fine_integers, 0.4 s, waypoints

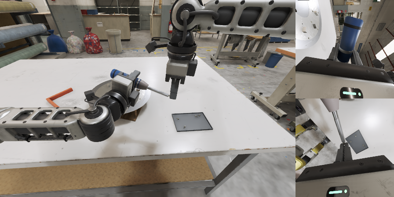R 421 -110 173, 0 0 -100, 93 -38 0, 2. L 492 11 195, 93 -37 -1, -9 -23 97, 34. Base. Head -4 38. Camera 126 -6 393, 78 -6 -62, -7 -100 0
42125,-10985,17278,26033,17510,31,172,49237,1100,19467,15070,7693,11073,3358,0,0,0,-716,6649

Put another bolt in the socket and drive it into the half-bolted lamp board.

42309,-10304,17482,26058,17554,143,10,49101,859,19457,15064,7649,11034,0,1,1,0,-719,6649
